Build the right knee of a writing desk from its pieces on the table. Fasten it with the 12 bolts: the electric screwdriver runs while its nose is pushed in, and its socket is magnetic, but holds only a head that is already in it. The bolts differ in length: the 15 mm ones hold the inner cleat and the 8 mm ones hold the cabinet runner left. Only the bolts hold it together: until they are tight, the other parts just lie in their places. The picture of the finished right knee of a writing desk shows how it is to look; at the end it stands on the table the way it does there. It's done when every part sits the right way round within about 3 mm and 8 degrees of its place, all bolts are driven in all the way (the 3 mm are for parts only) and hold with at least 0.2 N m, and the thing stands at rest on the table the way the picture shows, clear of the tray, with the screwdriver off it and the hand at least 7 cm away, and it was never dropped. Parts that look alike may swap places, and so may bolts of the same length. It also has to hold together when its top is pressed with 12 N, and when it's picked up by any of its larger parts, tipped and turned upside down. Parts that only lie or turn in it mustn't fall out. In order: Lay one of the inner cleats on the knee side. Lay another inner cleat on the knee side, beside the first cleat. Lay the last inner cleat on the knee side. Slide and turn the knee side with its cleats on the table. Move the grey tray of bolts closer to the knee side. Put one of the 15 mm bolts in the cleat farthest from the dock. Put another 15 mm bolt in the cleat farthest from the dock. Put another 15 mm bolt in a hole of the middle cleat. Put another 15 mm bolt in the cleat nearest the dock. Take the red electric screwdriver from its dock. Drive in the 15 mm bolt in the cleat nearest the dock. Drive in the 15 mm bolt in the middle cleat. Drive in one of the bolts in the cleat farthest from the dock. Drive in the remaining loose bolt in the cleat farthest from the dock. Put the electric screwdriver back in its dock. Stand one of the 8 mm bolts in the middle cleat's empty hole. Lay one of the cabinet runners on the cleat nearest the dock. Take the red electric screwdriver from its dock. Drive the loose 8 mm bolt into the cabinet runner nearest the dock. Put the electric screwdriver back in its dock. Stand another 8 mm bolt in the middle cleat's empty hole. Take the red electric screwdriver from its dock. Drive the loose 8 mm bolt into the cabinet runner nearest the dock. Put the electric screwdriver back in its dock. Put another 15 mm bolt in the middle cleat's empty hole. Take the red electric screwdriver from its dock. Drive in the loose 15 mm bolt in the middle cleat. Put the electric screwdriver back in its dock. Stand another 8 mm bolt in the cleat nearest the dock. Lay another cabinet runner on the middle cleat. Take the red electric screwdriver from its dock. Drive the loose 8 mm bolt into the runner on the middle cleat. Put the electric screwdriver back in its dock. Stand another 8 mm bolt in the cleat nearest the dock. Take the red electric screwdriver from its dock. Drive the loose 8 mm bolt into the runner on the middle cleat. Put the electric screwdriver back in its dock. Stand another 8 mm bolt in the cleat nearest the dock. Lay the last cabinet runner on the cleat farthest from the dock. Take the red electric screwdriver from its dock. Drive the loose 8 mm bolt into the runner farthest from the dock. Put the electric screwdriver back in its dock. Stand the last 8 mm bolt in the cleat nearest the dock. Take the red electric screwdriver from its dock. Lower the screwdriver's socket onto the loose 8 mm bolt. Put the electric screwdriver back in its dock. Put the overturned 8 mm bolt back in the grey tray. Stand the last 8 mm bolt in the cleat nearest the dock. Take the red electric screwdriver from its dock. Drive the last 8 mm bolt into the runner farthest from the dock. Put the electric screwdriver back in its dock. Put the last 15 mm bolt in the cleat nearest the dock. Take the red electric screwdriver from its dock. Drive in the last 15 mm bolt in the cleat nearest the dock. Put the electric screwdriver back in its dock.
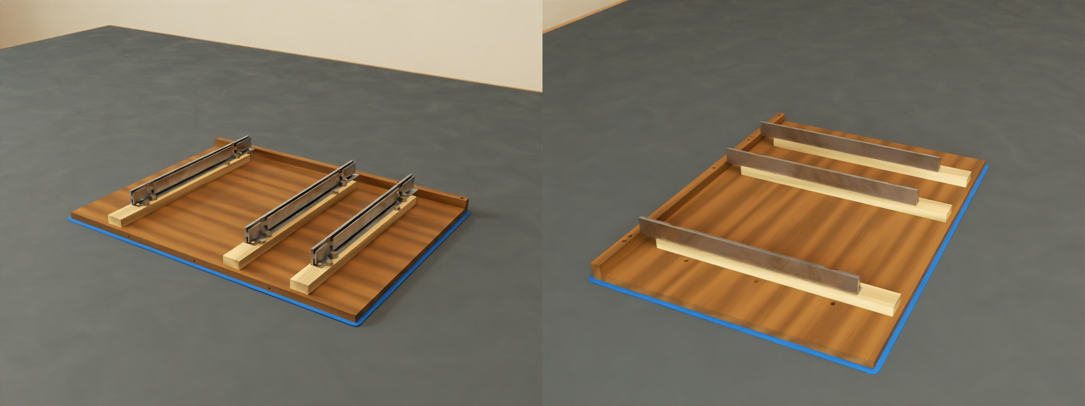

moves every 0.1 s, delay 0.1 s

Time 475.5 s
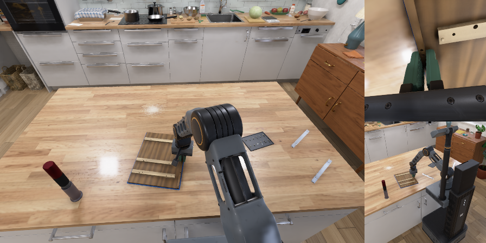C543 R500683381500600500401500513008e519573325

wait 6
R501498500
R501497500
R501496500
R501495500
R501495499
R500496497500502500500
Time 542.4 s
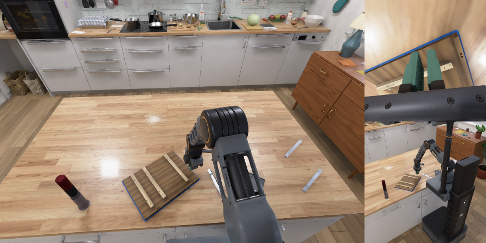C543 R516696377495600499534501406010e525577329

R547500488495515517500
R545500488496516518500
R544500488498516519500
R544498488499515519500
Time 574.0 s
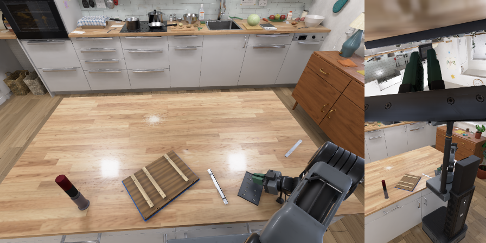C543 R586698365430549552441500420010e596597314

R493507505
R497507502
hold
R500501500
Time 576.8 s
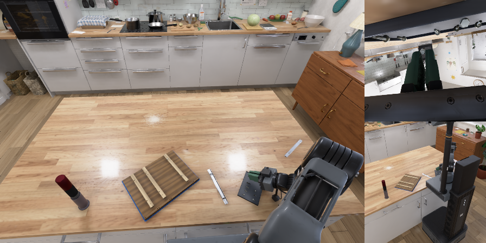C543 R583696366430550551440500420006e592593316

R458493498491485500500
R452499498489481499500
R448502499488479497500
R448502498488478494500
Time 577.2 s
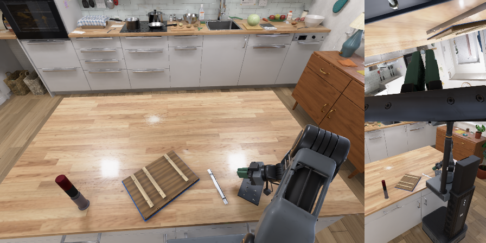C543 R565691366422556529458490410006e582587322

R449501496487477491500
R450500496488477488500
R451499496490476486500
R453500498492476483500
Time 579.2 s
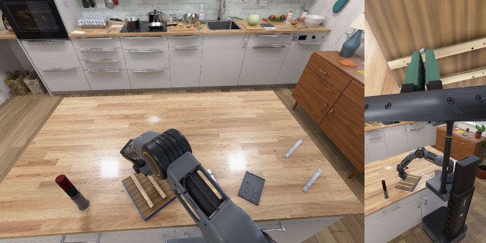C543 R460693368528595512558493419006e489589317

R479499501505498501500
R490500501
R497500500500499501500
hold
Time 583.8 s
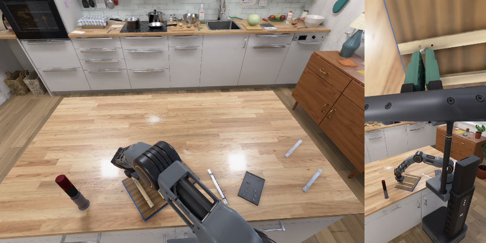C543 R451700370526594521563500422006e484598316

R499503500
hold
hold
R500500501
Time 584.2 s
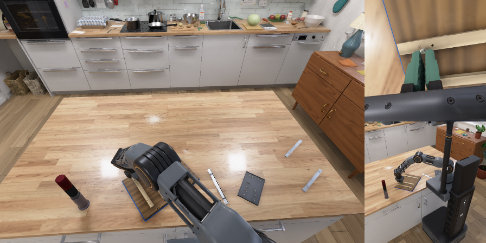C543 R450702370526594521563500422006e484599316

hold
R500500500
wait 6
R500501500
R500502500
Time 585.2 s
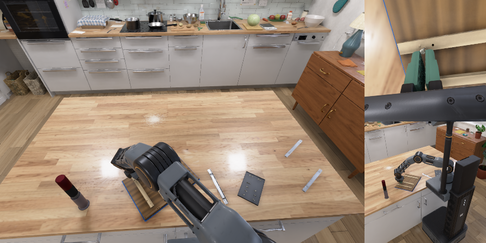C543 R450702370526594521563500422006e484599316

R500502499
R501502499
R501502500
R500503500
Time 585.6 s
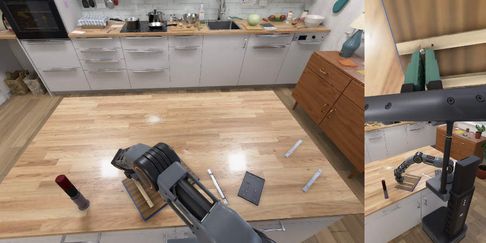C543 R450702370526594521563501422006e484600316

R500502500
R500501500
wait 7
R500501500500501500515
R500501500500501500510
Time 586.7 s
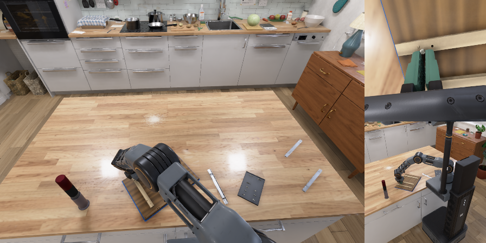C543 R450703370526594521563500422006e484601316

R500501500500500500500
hold
hold
hold
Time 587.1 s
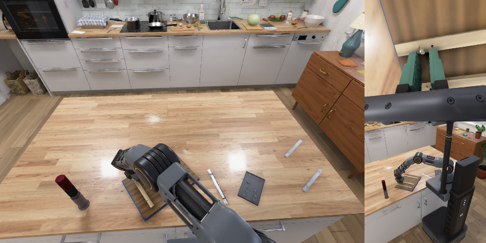C543 R450703370526594521562500422015e484601316

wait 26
R500497500
R498491499
R499484498500499499494
R504478497499498498500
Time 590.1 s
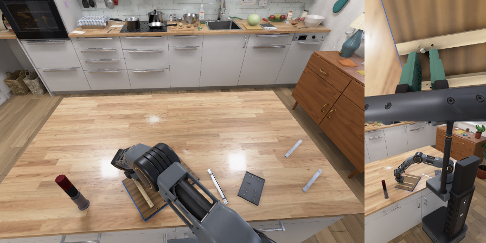C543 R450702370526594521562500422016e484600316

R515478496497496496500
R533489497493492492505
R547499498489487488500
R553503500486483485500
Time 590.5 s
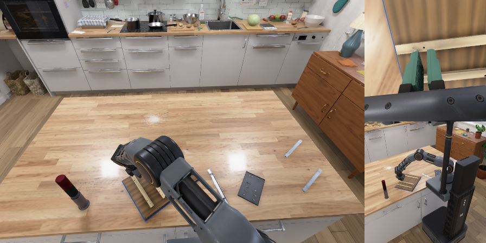C543 R457694369531593519567492427010e487591315

R554502500484480485500
R553501500482478485500
R550500499481478486500
R547501499480478487500
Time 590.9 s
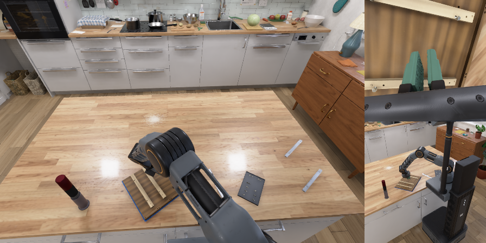C543 R480695369547588509580462454010e493589320

R546501499479478488500
R546501498477478489500
R545501498476479490500
R544501497476480491500
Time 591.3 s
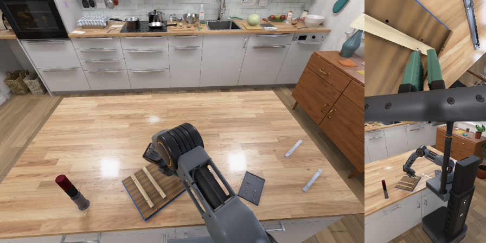C543 R500695368560580500580440498010e499589324

R543501497475480492500
R543501498474481493500
R544502500473483494500
R546502499472484495500
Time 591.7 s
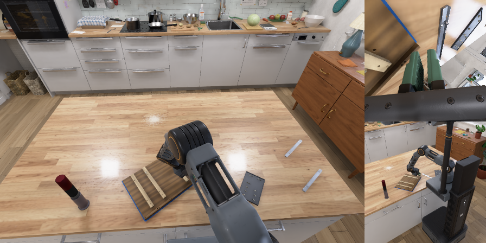C543 R517696367569572492568438538010e506591329

R547502497471485496500
R550502497471487497500
R551502498473490499500
R552501498475492500500
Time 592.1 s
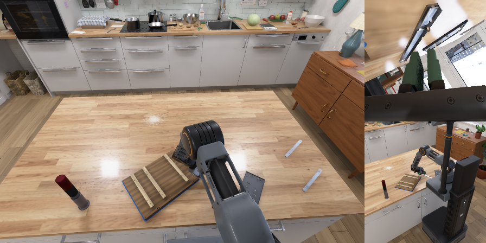C543 R537697366577561480551459575010e516595335

R550500497478495501500
R545500499482498502500
R540500501486500502500
R529500502492500501500
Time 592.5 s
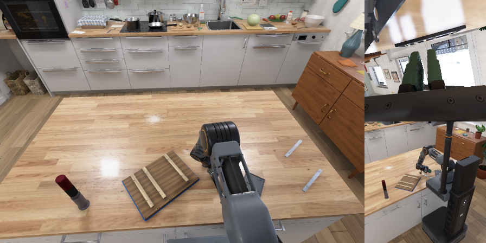C543 R562697366578552466544493590010e529599339

R518501501
R508501500
R502500500500500500500
hold
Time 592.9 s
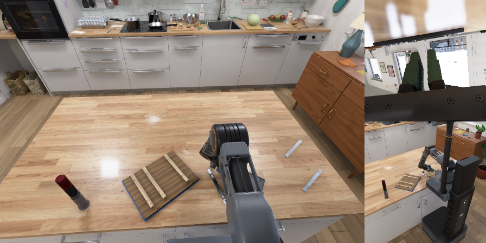C543 R571697366578550462544500590010e535601340

hold
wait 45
R501500500
R507501497
R515503494
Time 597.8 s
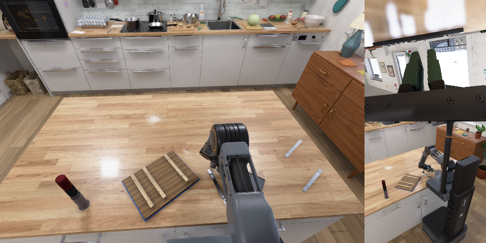C543 R571697366578550462544500590010e535601340

R522504490
R524505488
R520506490
R514506494
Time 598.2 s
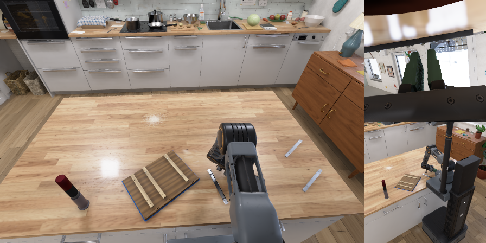C543 R580699362578550462544500590010e540600340

R506506496
R501505498
R500503499
R500501500
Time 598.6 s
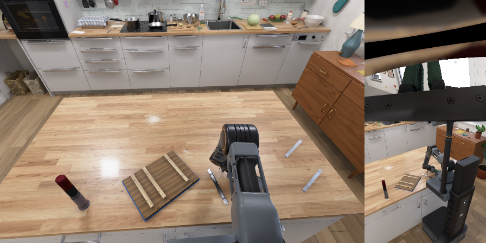C543 R583702360578550462544500590010e542601340

hold
hold
hold
R500500500500500500490
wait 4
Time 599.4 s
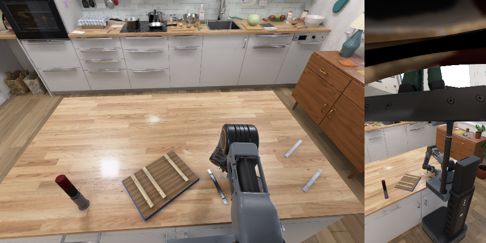C543 R583702360578550462544500590007e542602340

hold
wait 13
R500494500
R499485500
R492479501501500499500
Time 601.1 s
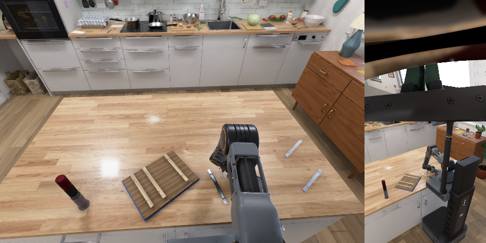C543 R583702360578550462544500590006e542601340

R483477501502500499500
R471483499505499499500
R459492497509499498500
R451497498513500497500
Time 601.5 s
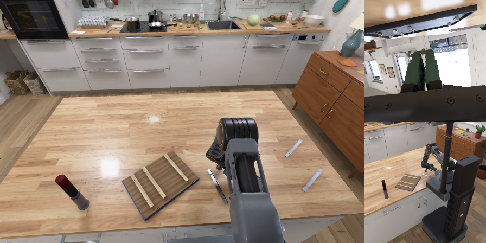C543 R575692360579551465543496590006e537592338

R448498499516501497500
R449498500519503498500
R450499503522506499500
R449499503524508501500
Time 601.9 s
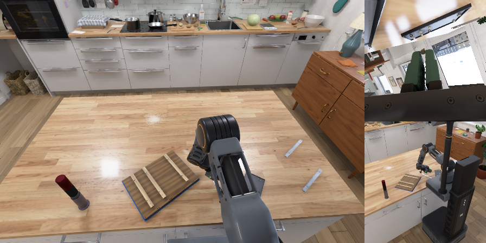C543 R556691359581553475543476587006e522588334

R447499502526510502500
R446499501527512503500
R447500500527514504500
R447501500528516505500
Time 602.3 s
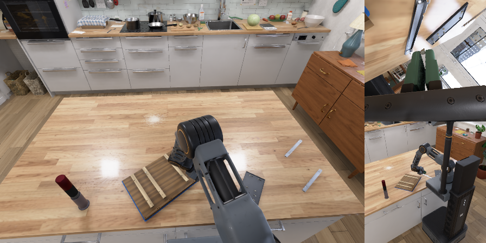C543 R531690360577562488555445563006e510586329

R447503500528517507500
R448503501528518508500
R448503503527520509500
R448502502525521511500
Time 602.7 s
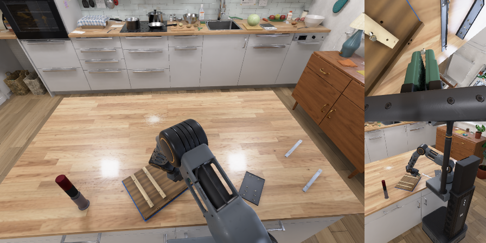C543 R508691360569572498571432520006e499585322

R447501501524521512500
R448500500522521513500
R448500500521522513500
R448501500519521513500
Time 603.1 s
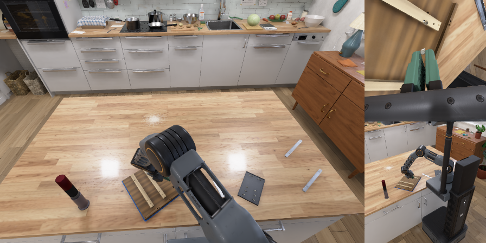C543 R488692360559581505580443478006e492585317

R447502500518520514500
R447502499516519515500
R448501499513518515500
R448501500511515514500
